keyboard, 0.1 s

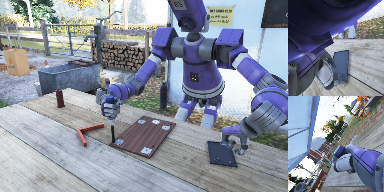R -76 312 701, 87 -3 -48, -49 -1 -87, 0, tips 35 64 103, 20 38 68, 5 37 68, -10 33 62. L 325 447 610, 0 100 0, 37 0 -93, 4, tips 18 -33 106, 18 -61 108, 6 -43 74, -10 -40 66. Base. Camera 498, 0 35 94, 100 0 0

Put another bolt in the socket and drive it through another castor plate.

-
